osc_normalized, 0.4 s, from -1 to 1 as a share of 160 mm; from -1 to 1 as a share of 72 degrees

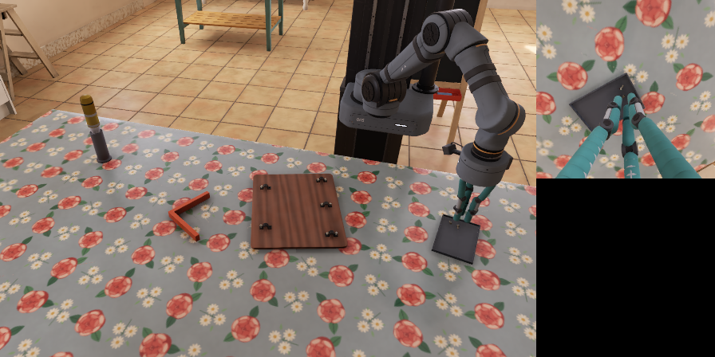R 494 288 45, -6 1 -100, -100 -6 6, 15. Base. Camera 1396 59 766, -76 -25 -60, -31 95 -1

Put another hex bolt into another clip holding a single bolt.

[-0.002, -0.009, -0.135, -0.006, -0.004, 0.000, 0.77, 0.000, 0.000, 0.000]
